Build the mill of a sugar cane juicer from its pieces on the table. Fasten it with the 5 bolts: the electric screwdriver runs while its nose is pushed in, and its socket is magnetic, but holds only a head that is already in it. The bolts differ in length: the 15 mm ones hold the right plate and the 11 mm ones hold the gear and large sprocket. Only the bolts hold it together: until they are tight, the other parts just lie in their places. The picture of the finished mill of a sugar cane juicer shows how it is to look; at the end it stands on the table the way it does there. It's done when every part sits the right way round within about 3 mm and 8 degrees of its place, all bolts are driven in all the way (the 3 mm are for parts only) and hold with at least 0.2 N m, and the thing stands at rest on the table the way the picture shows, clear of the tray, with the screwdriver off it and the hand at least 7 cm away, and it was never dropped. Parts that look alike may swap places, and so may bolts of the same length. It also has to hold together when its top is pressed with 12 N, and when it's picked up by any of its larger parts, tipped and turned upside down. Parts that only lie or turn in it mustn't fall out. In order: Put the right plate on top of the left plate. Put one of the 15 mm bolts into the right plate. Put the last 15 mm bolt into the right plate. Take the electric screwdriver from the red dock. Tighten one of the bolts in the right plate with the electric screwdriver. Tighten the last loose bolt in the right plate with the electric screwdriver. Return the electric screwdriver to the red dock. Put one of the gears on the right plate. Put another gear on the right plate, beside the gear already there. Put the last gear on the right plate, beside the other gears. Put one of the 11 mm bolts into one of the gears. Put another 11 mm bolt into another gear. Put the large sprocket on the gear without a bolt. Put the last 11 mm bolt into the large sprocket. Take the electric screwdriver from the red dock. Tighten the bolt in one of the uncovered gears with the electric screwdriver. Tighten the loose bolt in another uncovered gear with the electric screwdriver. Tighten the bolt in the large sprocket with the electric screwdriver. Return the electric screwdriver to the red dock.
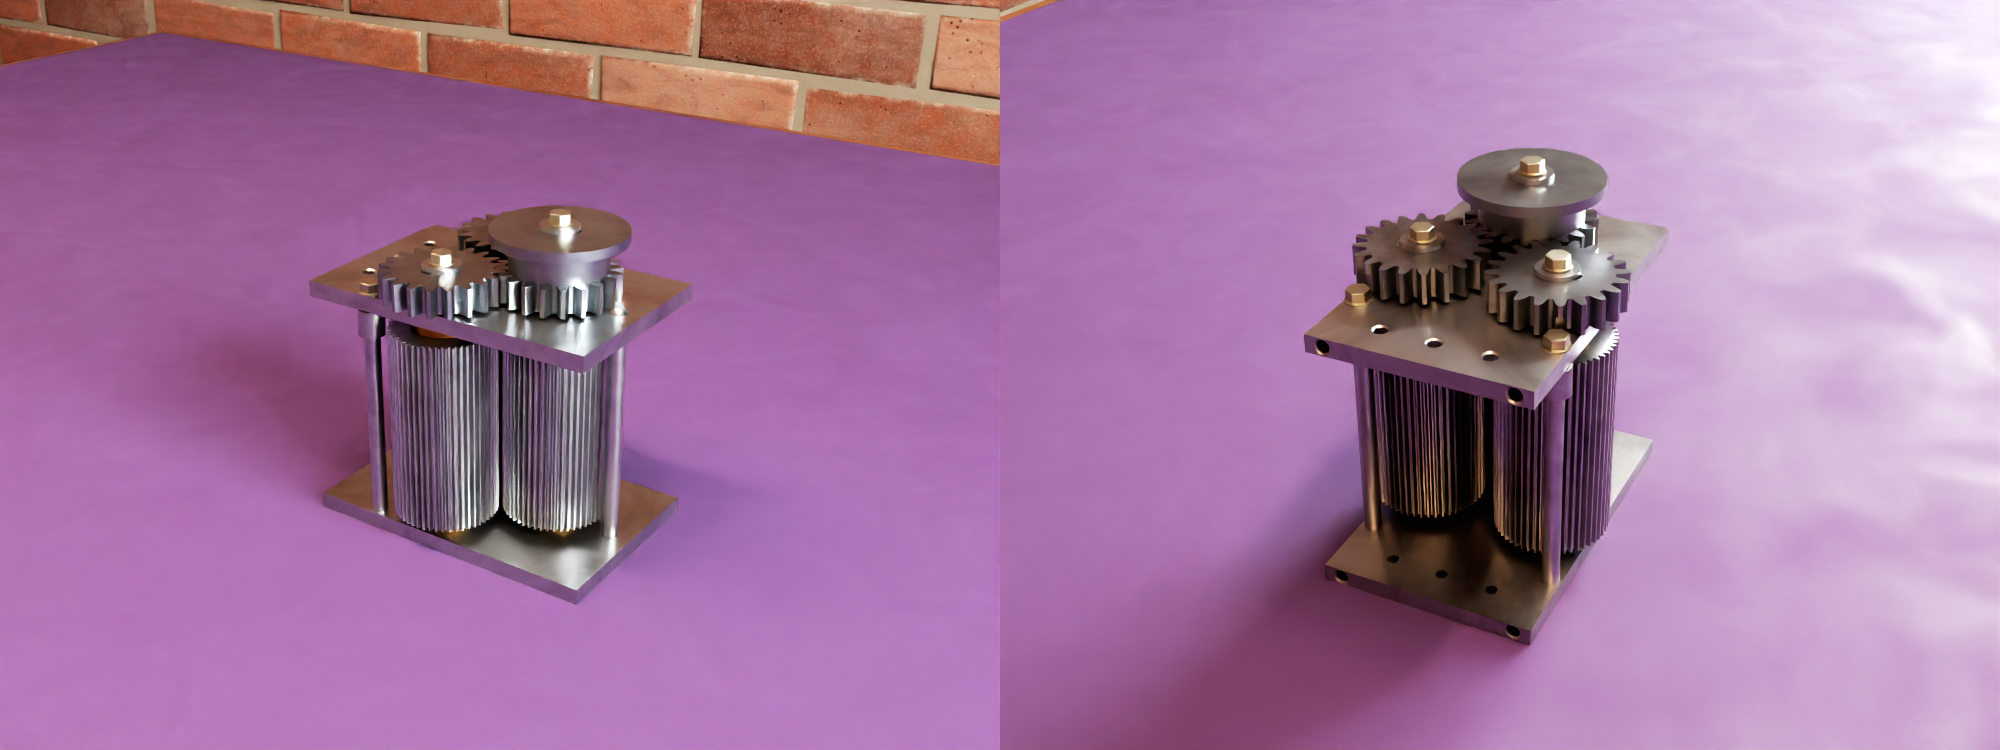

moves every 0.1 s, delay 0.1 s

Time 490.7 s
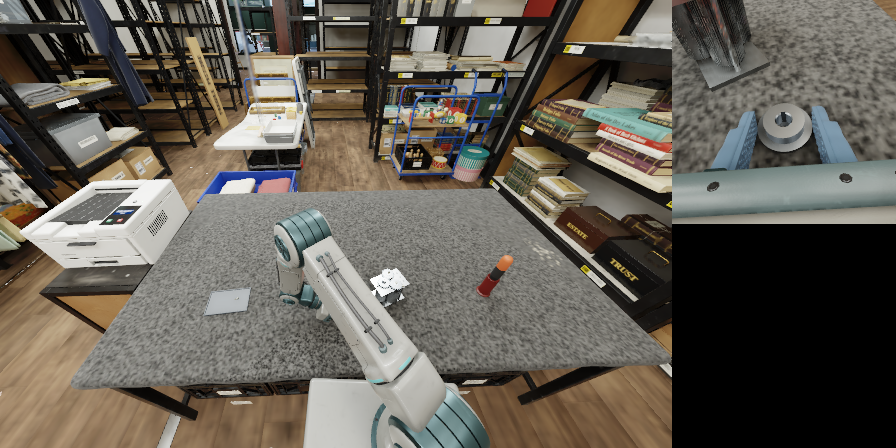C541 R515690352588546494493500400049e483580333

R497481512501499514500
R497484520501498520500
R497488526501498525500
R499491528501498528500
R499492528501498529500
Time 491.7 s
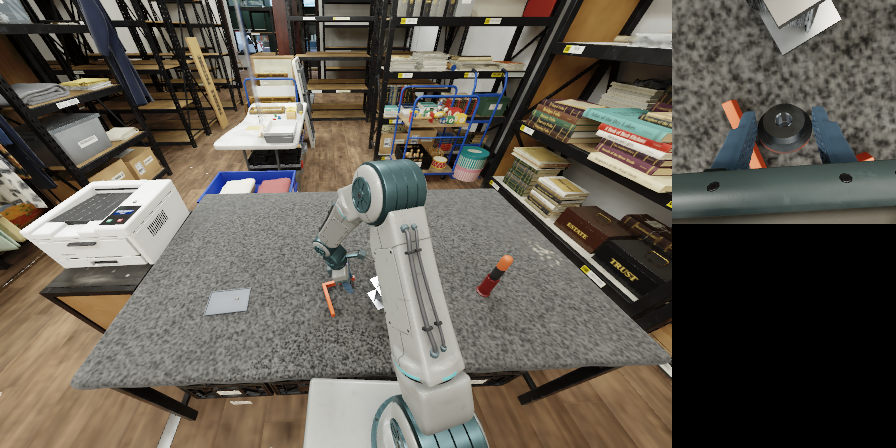C541 R512679373530595499499500400049e522551330

R496500527500498529500
R498502527500498529500
R499504526499498529500
R499505525499498530500
R497505526499498530500
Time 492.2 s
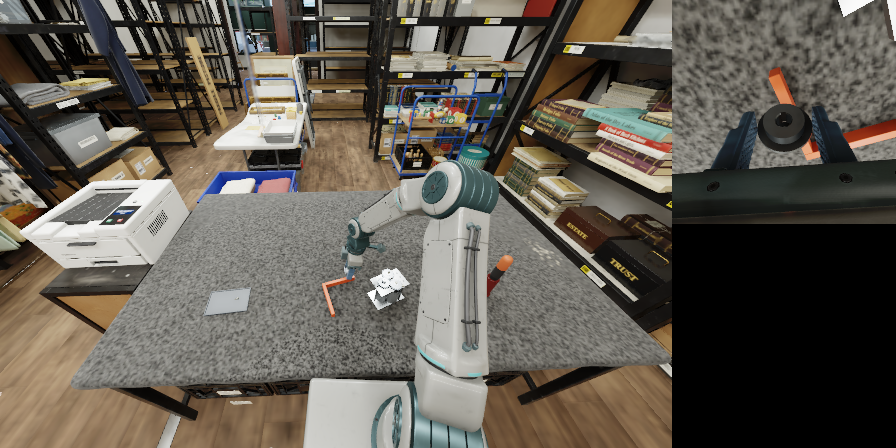C541 R511679387481598500503500400049e555558336

R496505527499499530500
R496506528498498530500
R496507528498498529500
R497508527498498528500
R497511521499499523500
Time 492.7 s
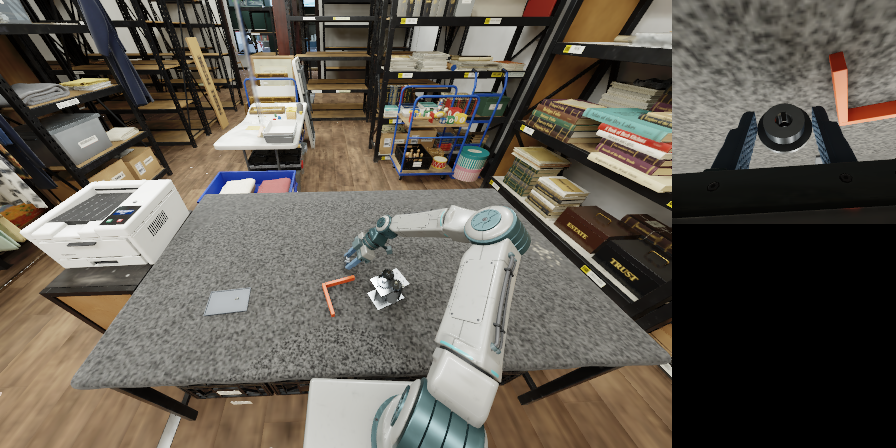C541 R509682403432573495507500400049e590597341

R498513514499499517500
R497514507499500510500
R499514503
R499508500500500501500
hold
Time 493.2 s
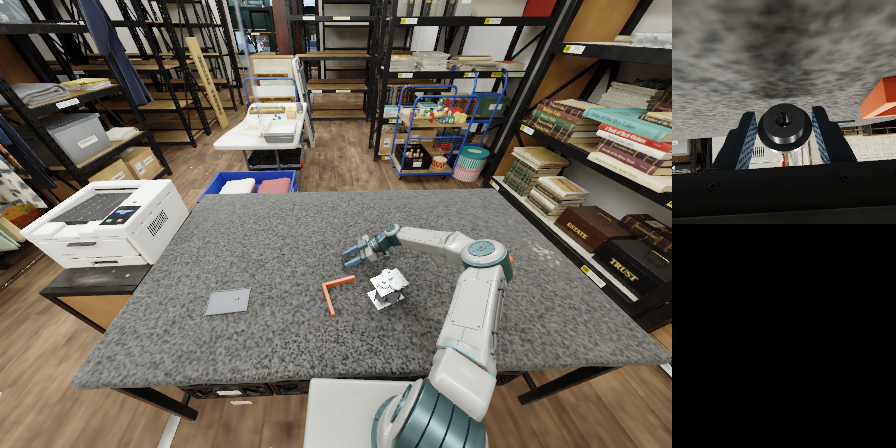C541 R508688408418557494508500400049e593613342

R500500499
hold
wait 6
R501500500500500501500
R501501501
R502503501
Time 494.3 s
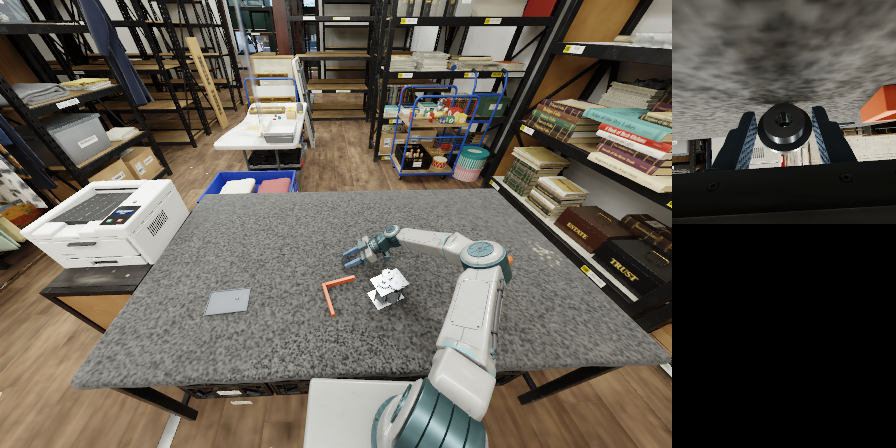C541 R509689408418557494508500400049e593614343

hold
R501503500
R502502500501500496500
R504502500501500493500
R506502501501500489500
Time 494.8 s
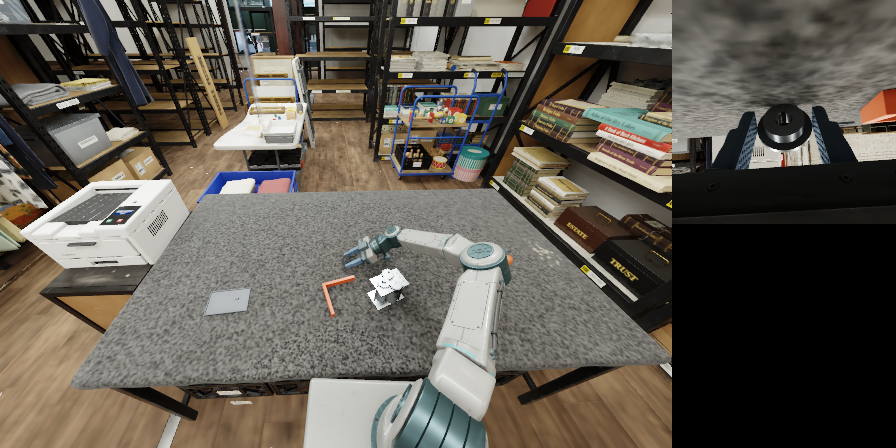C541 R510690408419558494508501400049e592612343

R507503501501500487500
R507503501501500485500
R507503500501500484500
R506503500501500483500
R505503500501500483500
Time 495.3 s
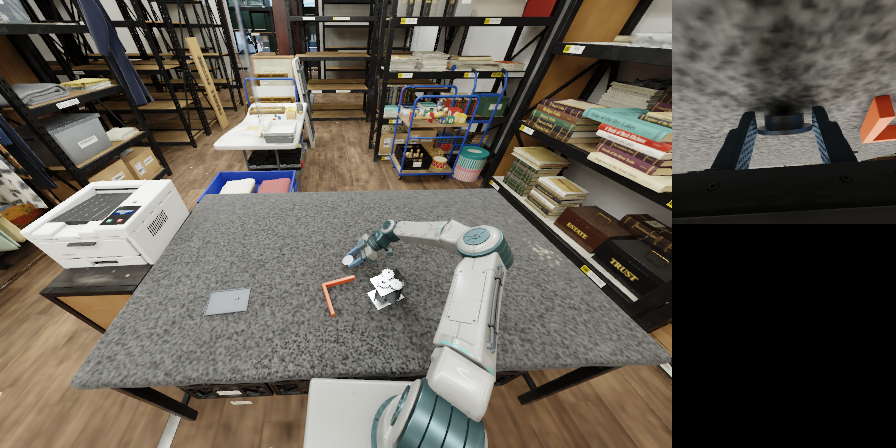C541 R513691409433574495508501400049e587601345

R504502500501500483500
R504502501501499484500
R504502500501499485500
R504502500501500487500
R504502500501501492500
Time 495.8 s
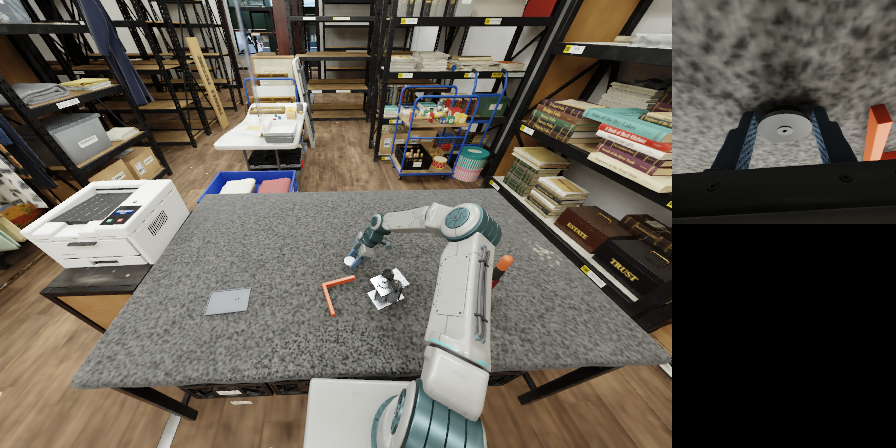C541 R515692409458591497509500400049e571585348

hold
hold
hold
hold
R502503500500500499515
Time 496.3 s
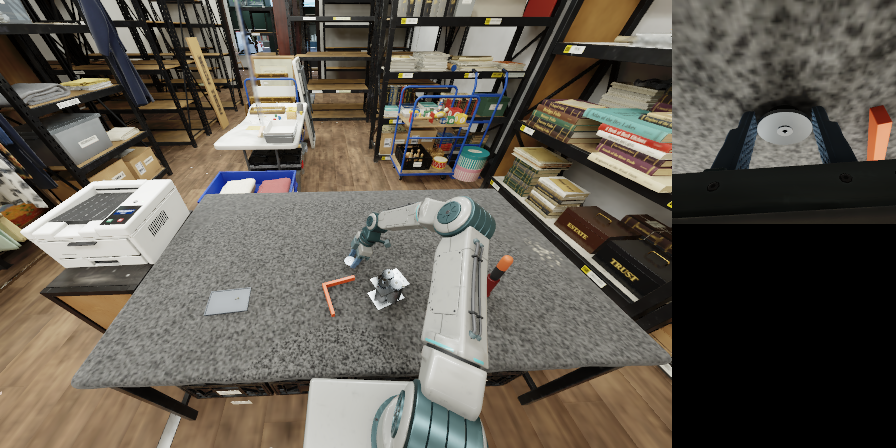C541 R516692409462593498508501400049e570584348

R502502501500500499513
hold
hold
R498500500
hold
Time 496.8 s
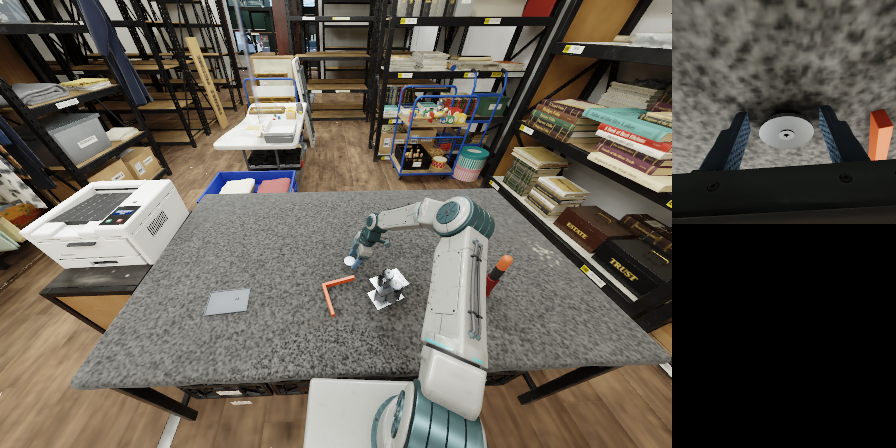C541 R516692409463593498508501400062e569584348

hold
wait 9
R501500500
hold
hold
hold
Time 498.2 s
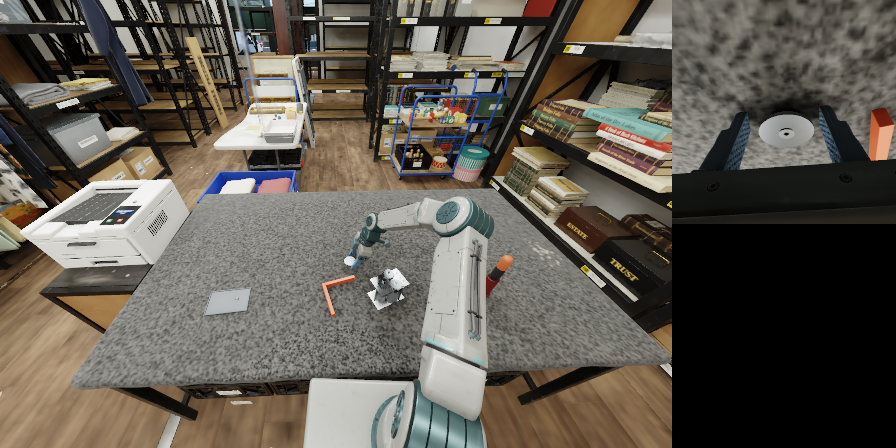C541 R516692409463593498508501400062e569584348

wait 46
R499500499500499495500
R497500499500499488500
R495500499501500482500
R494500499502500478500
R496498500502500479500
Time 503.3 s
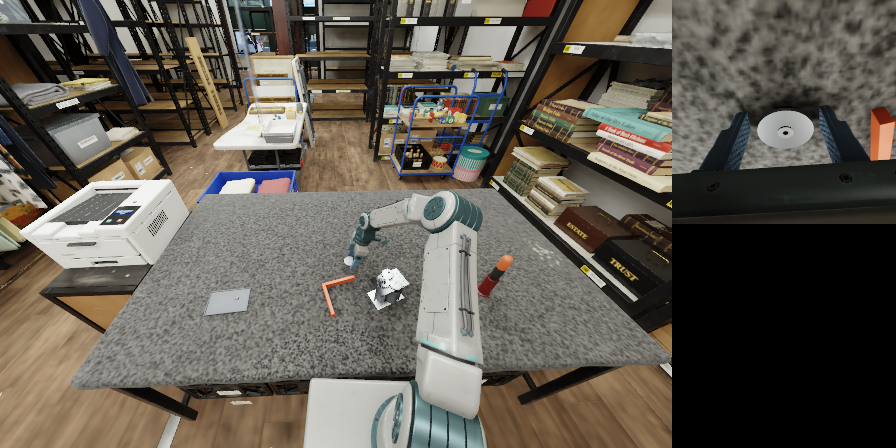C541 R515692409476597498508500400062e559579349

R497497501502500484500
R500498501501500490500
R501499500
hold
hold
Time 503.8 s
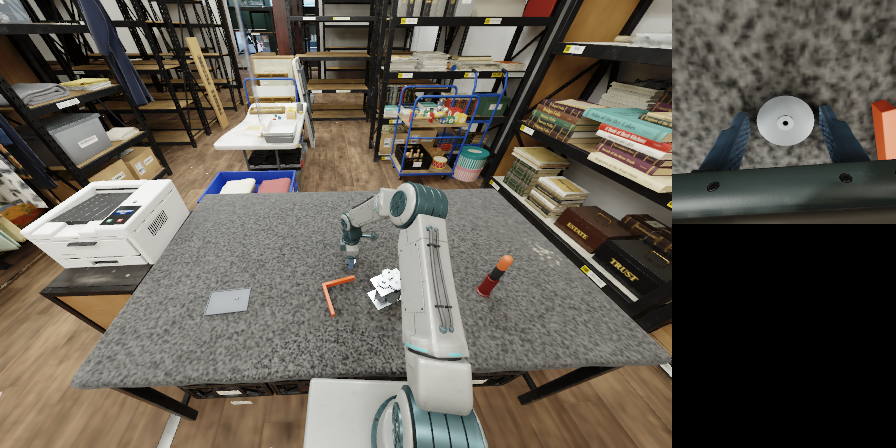C541 R514691409500600500508500400062e542574349

hold
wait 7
R499500499
R499500498500500500460
R499500498500500500460
R500500499500500500460
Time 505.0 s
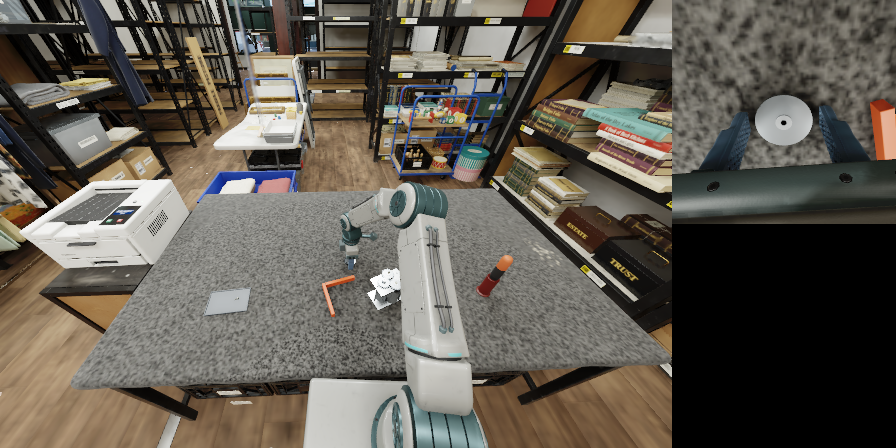C541 R514691408500600500508500400049e542574349

R500500500500500500490
R500500500500500500490
R500500500500500500490
hold
hold
hold
R501500500
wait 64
R500494499
R501486497
R504478493500498500500
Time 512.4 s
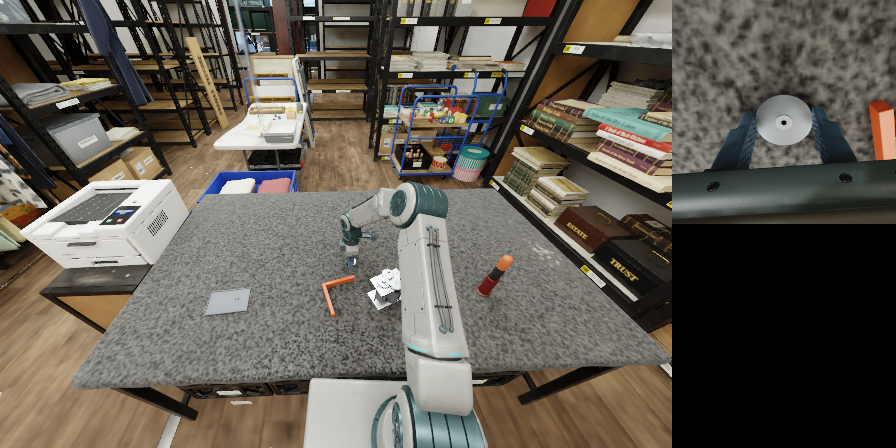C541 R514691408500600500508500400048e542573348

R508474487500497500500
R513473477500494500500
R517474469500492500500
R522474465500491500500
R524474465500491500500
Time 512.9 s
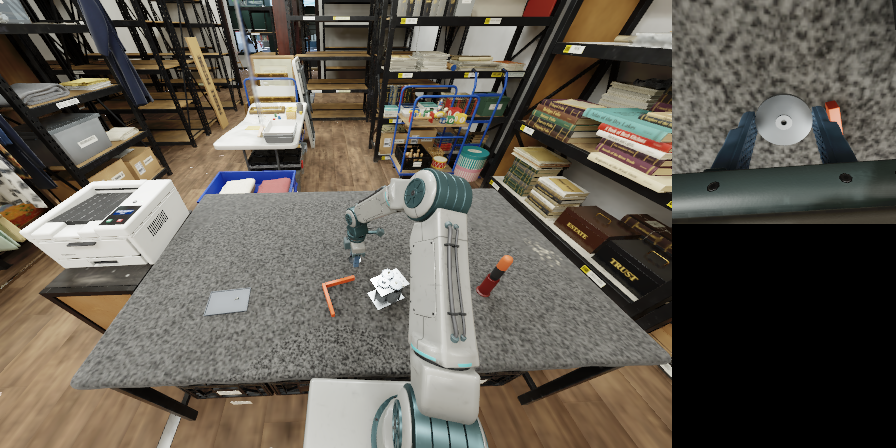C541 R519679399500600501516501401048e547561340

R525473464499491500500
R524472463499491500500
R524473464499491500500
R523475465500491500500
R521479467500491500500
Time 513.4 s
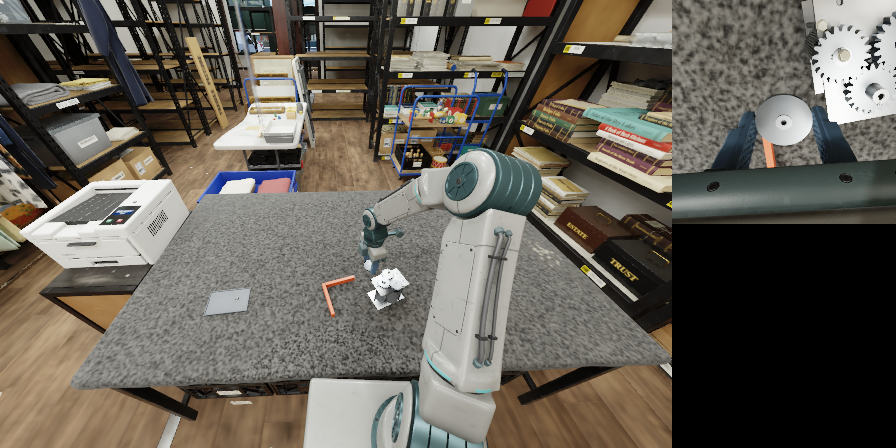C541 R531665381500600501532501405048e555545322

R518482470499493500500
R514489476499495500500
R510495482499496500500
R506503489500497500500
R503508495
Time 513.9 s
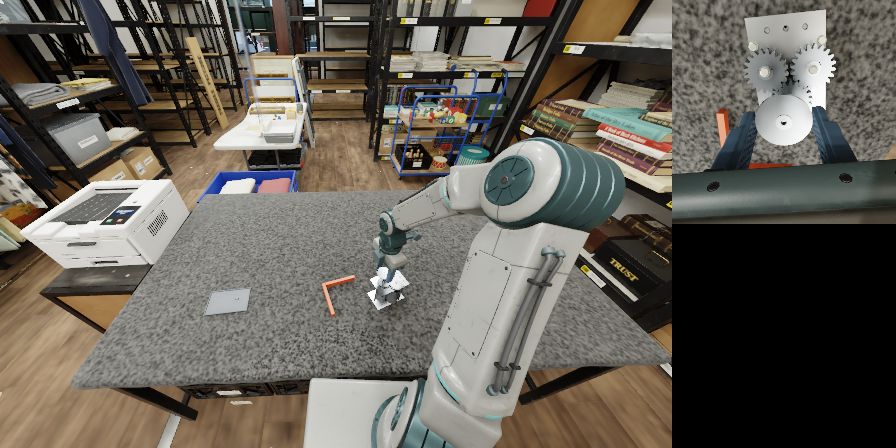C541 R539658367500600500543500410048e558536308

R501508499
hold
hold
hold
hold
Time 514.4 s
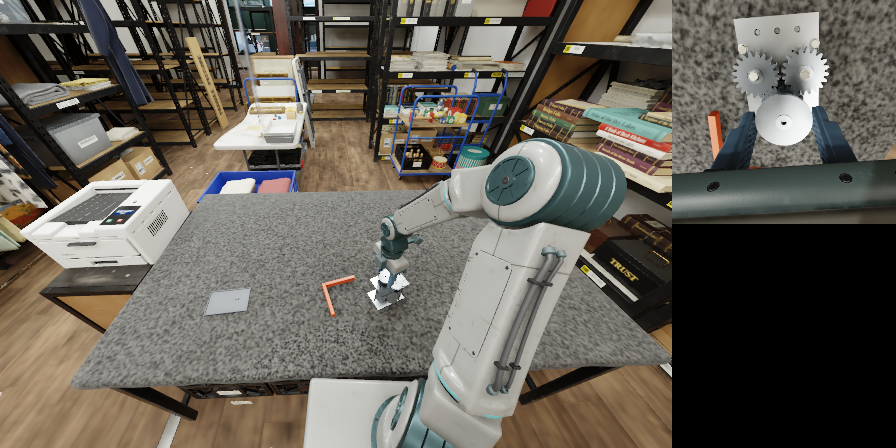C541 R540660366500600500544500410048e558537308

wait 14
R500500500500500499500
R500501501
R499502501500500499500
R500503500
hold
R500502500
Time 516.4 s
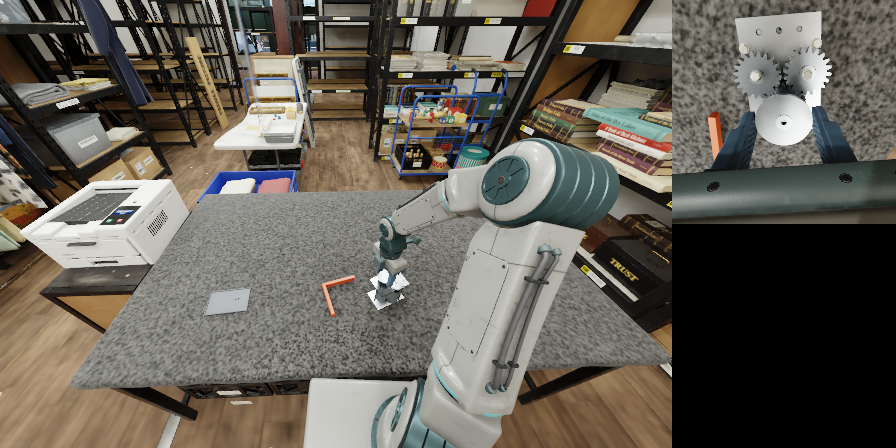C541 R540661366501600500544500410048e558537309

R500502500
R500503500
hold
R500501500
R500501500
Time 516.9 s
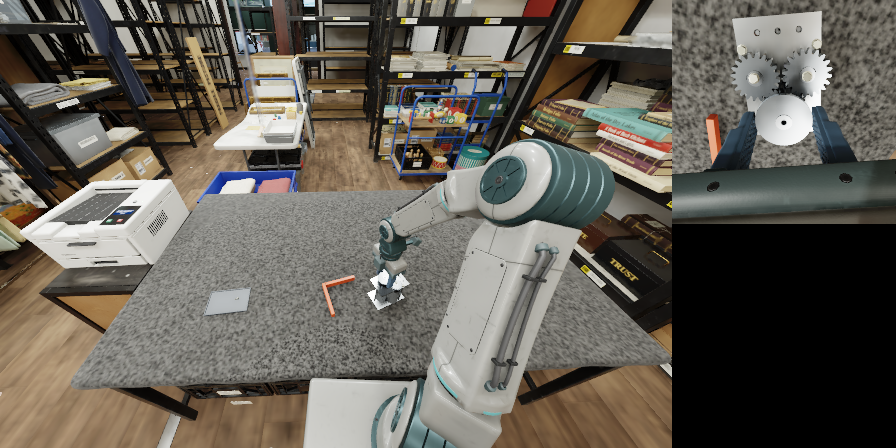C541 R540663366501600500543500410048e558538310

R500502500
R500502500
R500502500
hold
R500502500
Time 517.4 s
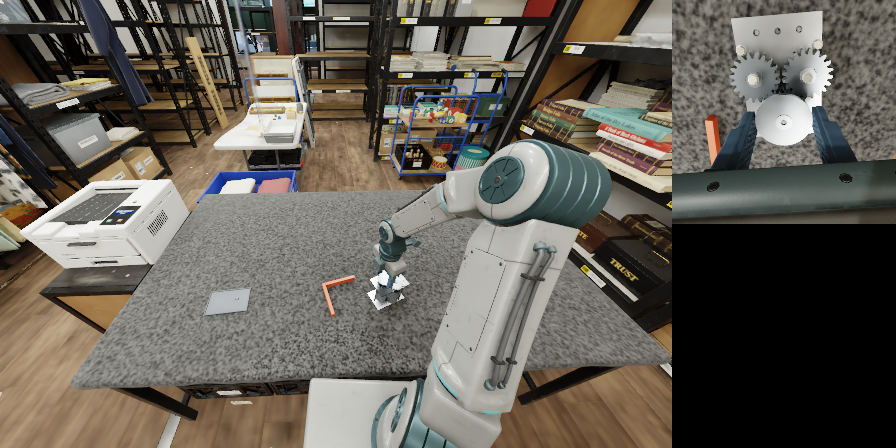C541 R540664366501600500543500410048e558538311

R500502500
R500502500
R500502500
R500502500
R500502500
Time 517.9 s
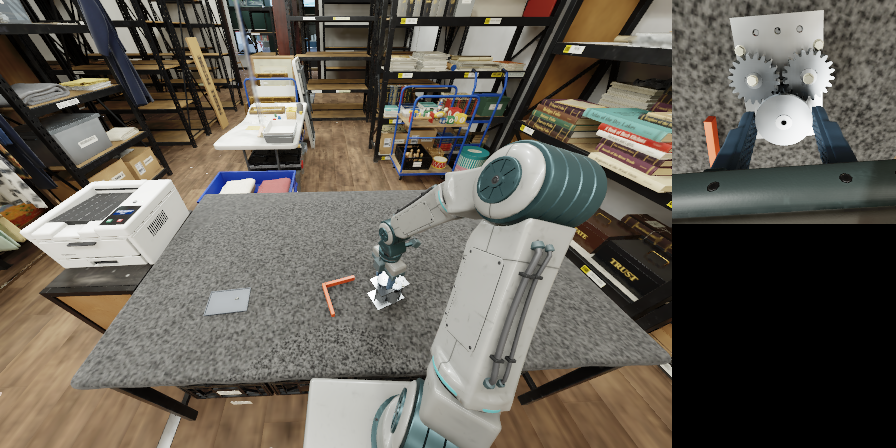C541 R540665366501600500544500410048e558539312

R500502500
hold
hold
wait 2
Re496500502
hold
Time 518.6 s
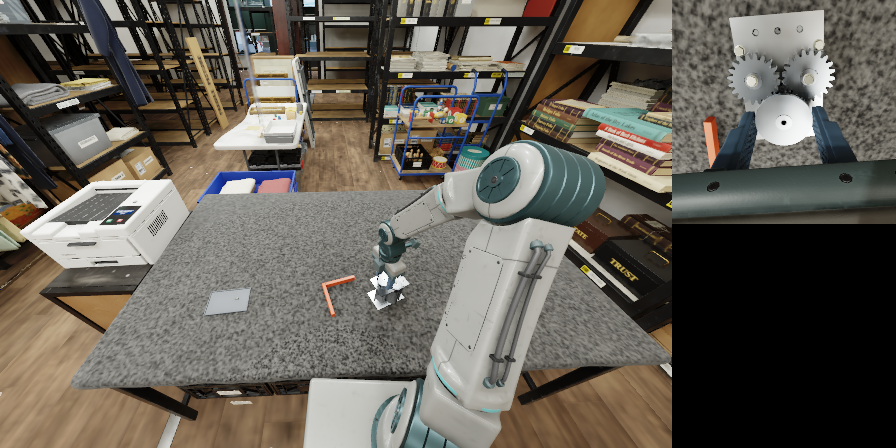C541 R540665366501600501544500410048e558539312

hold
hold
hold
hold
hold
hold
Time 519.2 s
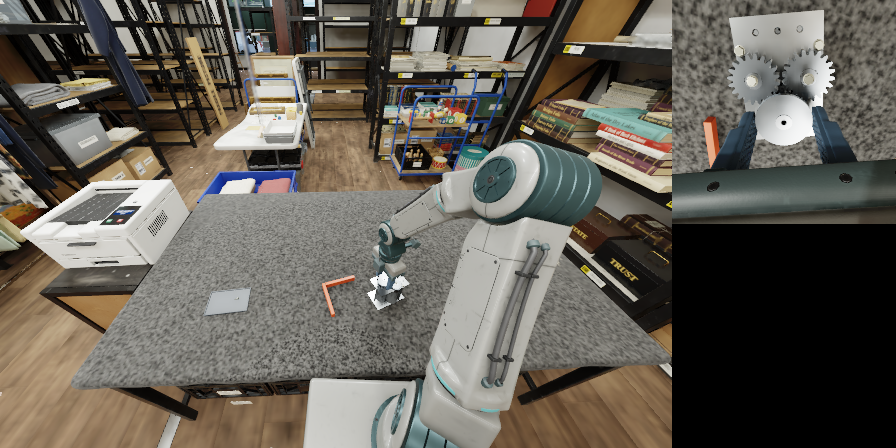C541 R540665366501600501544500410048e557539312

hold
hold
hold
hold
hold
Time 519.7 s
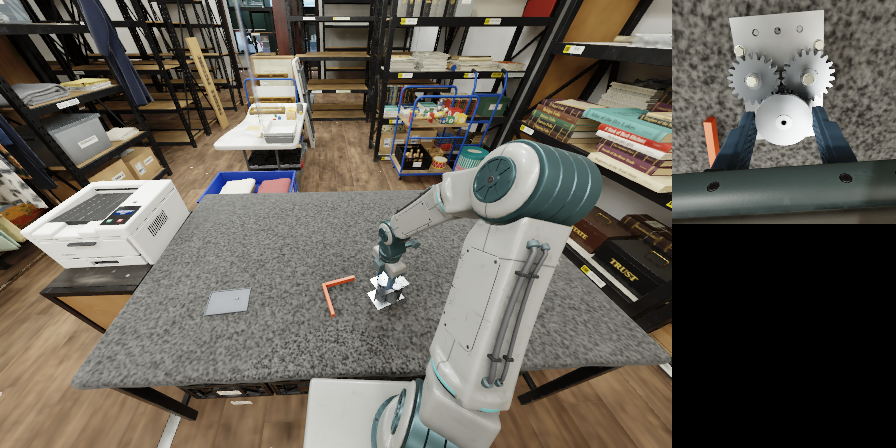C541 R540665366501600501544500410048e557539312

hold
hold
hold
R500503500500500500514
R500502500500500500507
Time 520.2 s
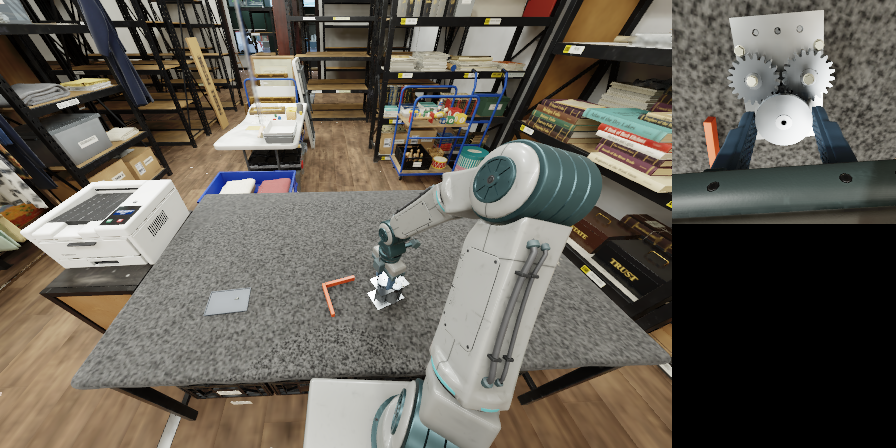C541 R540665366501600501544500410056e557539312

R500501500
hold
hold
hold
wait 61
R500495501
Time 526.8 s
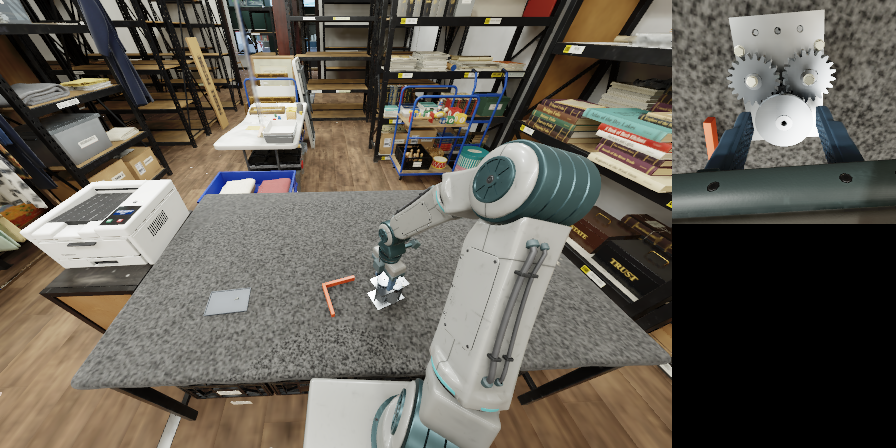C541 R540665366501600501544500410055e557539312

R500487501
R498481501
R494480500
R486486499
R475495499500501500500
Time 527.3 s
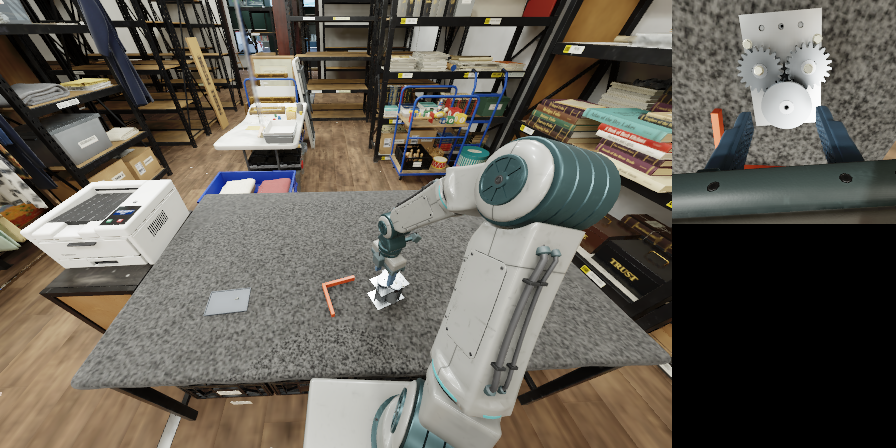C541 R538658366502600501544500410055e556536308

R463502499
R454505499500501500500
R449506498500502500463
R446508499
R447509501500502501500
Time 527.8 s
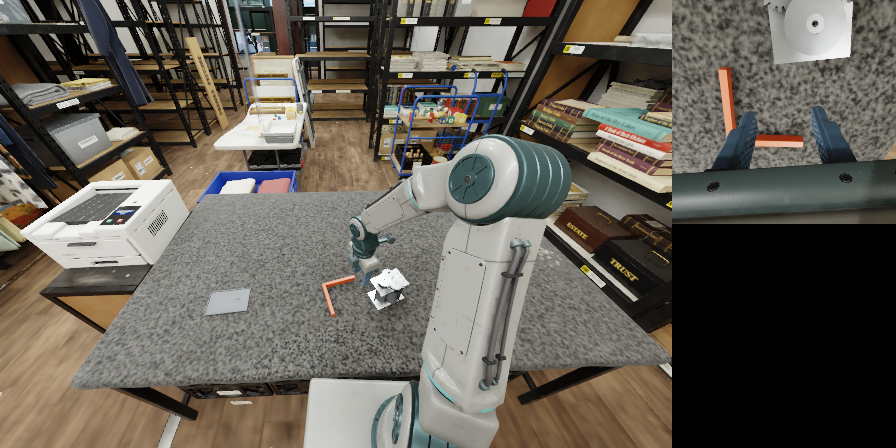C541 R514660366502600501541500409019e545537313

R449510501
R450509500500502501500
R447510498500502500500
R445510499
R445510499500501500500
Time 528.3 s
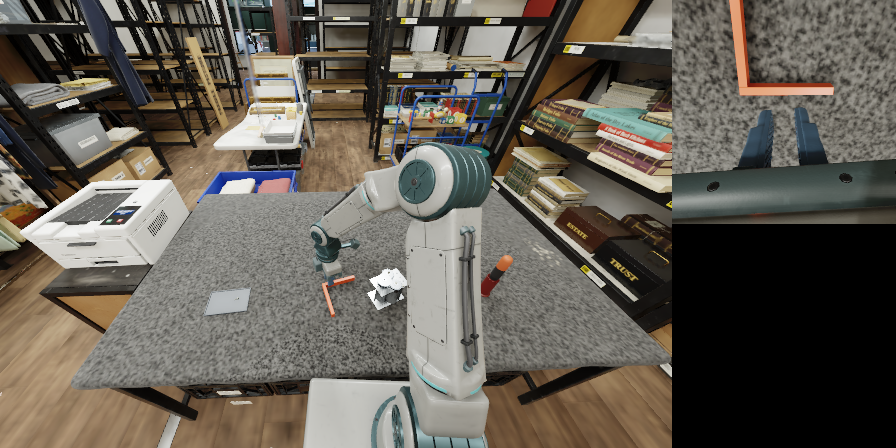C541 R490665365501600500538500408018e535542321

R447509500500502501500
R446508499500502501500
R446508499
R447509499500502500500
R448510501
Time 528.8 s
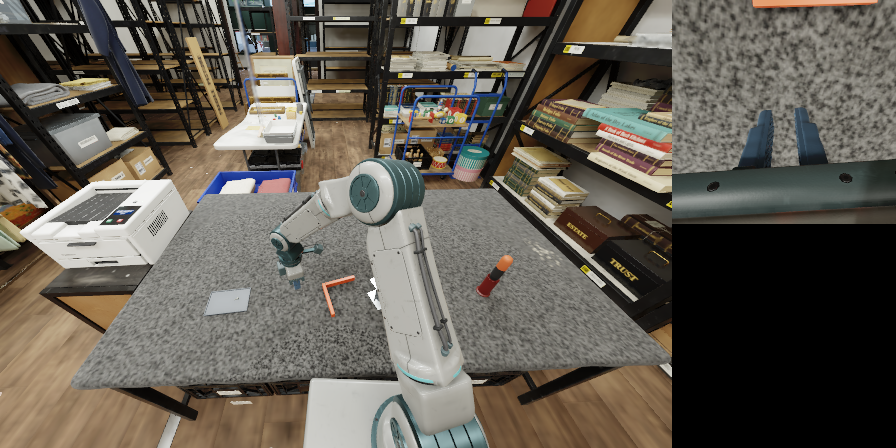C541 R462669365501600500536500407018e518550328

R450510501501502501500
R449510501
R447510500500502501500
R446511500500502500500
R447512499500502500500
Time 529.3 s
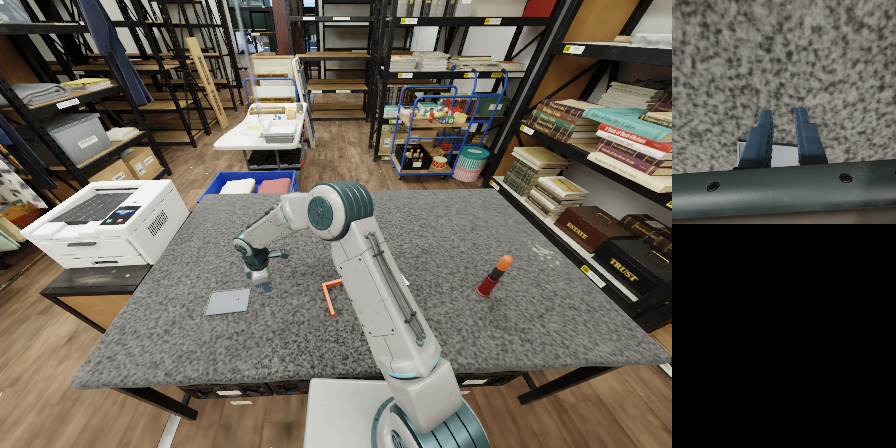C541 R435674366500600500532500405018e500562332

R450511499
R452510500500501501500
R460513500501501501500
R471520499
R484523499
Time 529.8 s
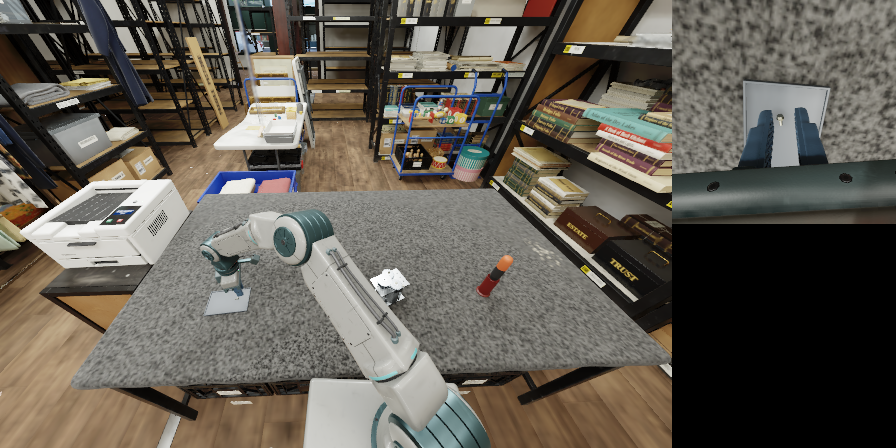C541 R412681365501600500530500405018e483578332

R493521500500501500500
R498514501
hold
hold
hold
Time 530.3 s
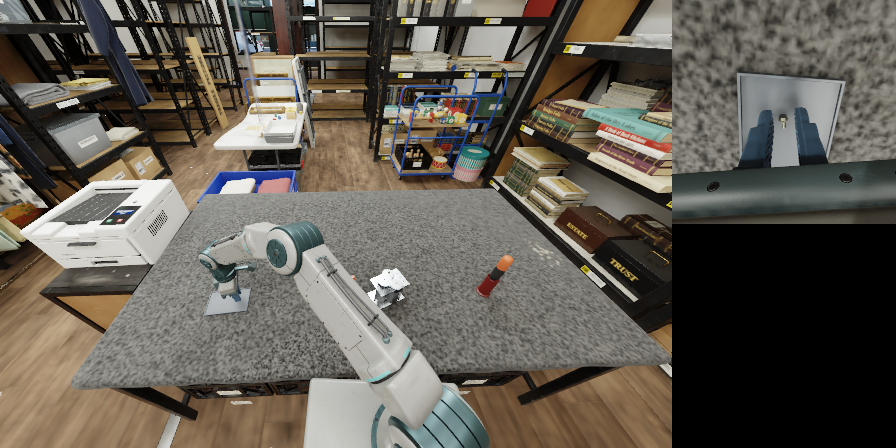C541 R409689365501600500530500404018e478586332

hold
hold
hold
hold
R500500499
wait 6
R501502501
R501506501500499501500
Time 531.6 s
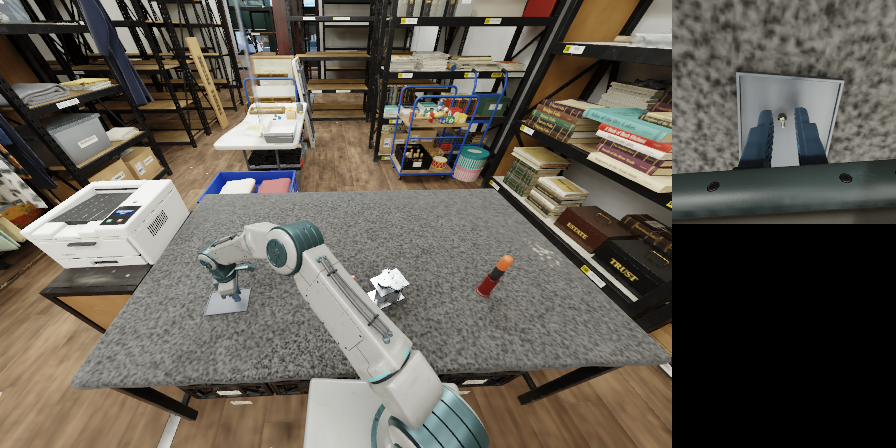C541 R409688365501600500530500404018e478586332

R501508501
R501508501
R501507501500499500500
R500505501
R500503500
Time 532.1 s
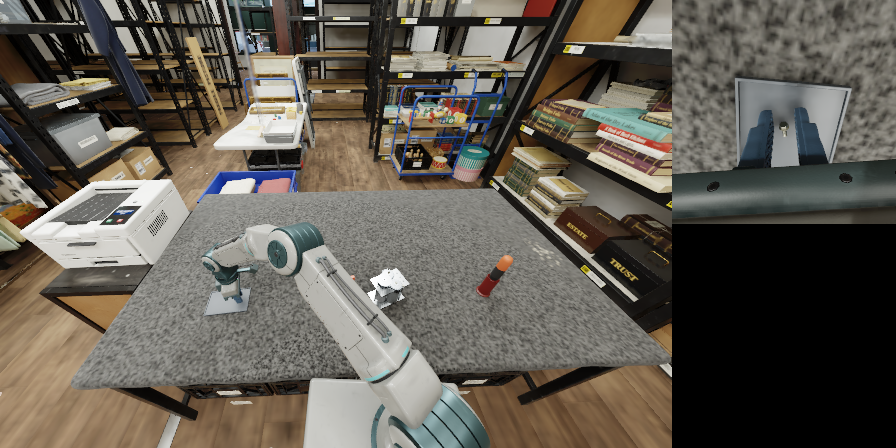C541 R409692366500600500531500405018e478588333

R500502500
hold
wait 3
R500502500500500500481
hold
R500502500
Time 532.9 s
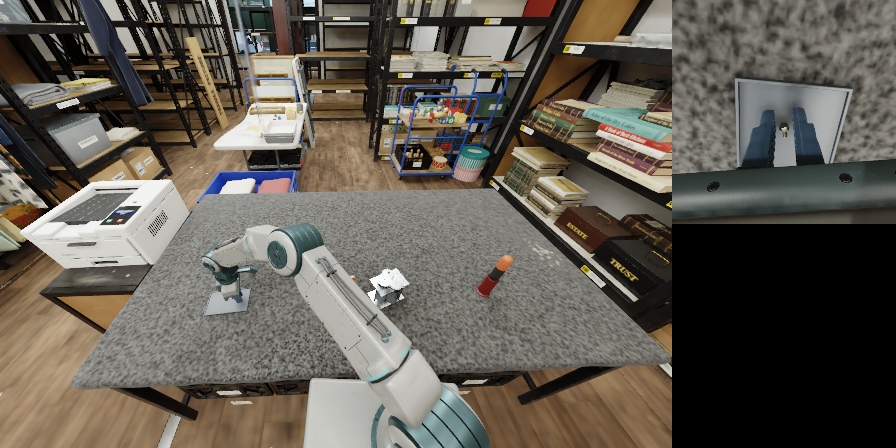C541 R409692366500600500531500405008e478589333

hold
R500501500
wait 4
Re496498496
hold
hold
hold
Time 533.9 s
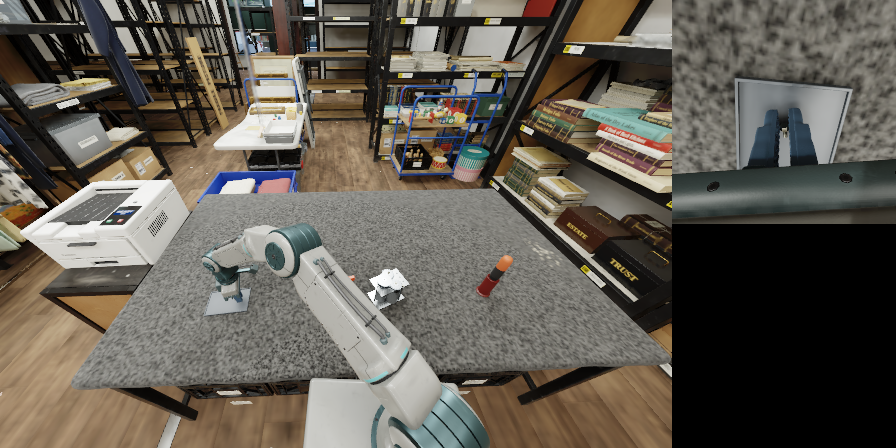C541 R409693366500600500531500405008e477588332

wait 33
R500494500
R501486499
R505476499501500499500
R511472499501500497500
R522474500502501493500
